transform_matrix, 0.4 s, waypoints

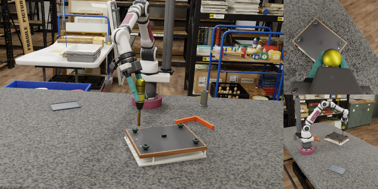R 504 -15 219, 28 37 -89, 81 -59 1, 36. Camera 1596 27 608, -94 -3 -33, -5 100 4
matrix: 0.516 0.809 0.281 0.504 0.722 -0.588 0.365 -0.015 0.461 0.015 -0.887 0.219; gripper: 0.036

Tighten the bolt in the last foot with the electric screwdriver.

matrix: 0.500 0.825 0.264 0.474 0.737 -0.565 0.371 -0.025 0.455 0.009 -0.890 0.199; gripper: 0.000
